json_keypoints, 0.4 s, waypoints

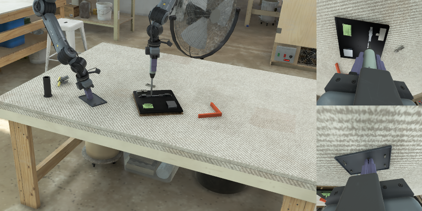R 119 -246 779, 7 28 -96, -97 25 0, 2. L 376 -16 960, 1 0 -100, -71 70 -1, 35. Base. Camera 1470 -1508 1663, -51 73 -45, 80 60 6
{"right": {"points": [110.6, -279.8, 893.4, 129.9, -248.8, 778.6, 109.1, -243.4, 778.5]}, "left": {"points": [375.5, -16.1, 1079.6, 356.8, 2.9, 959.4, 395.8, -35.7, 959.7]}, "base": [0.0, 0.0, 0.000]}

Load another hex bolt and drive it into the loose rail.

{"right": {"points": [110.8, -279.1, 891.4, 129.6, -247.9, 776.6, 110.2, -242.8, 776.5]}, "left": {"points": [375.6, -16.1, 1078.9, 369.2, -9.2, 958.9, 383.7, -23.5, 959.0]}}
